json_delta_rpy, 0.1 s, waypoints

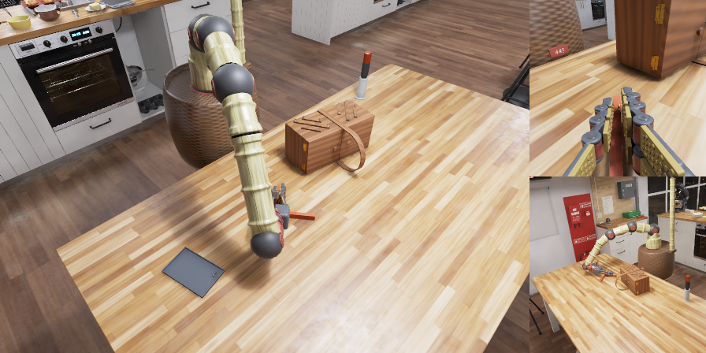R 520 -119 796, -61 75 -27, 78 63 0, 10. Base. Camera 1090 -684 1587, -55 49 -67, 68 73 -2

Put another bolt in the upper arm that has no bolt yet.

{"arm": {"position": {"x": -0.3, "y": 1.1, "z": -2.2}, "rotation": {"roll": -0.2, "pitch": -0.2, "yaw": 0.0}}, "base": {"forward": 0.0, "left": -0.6, "turn_left": 0.0}}
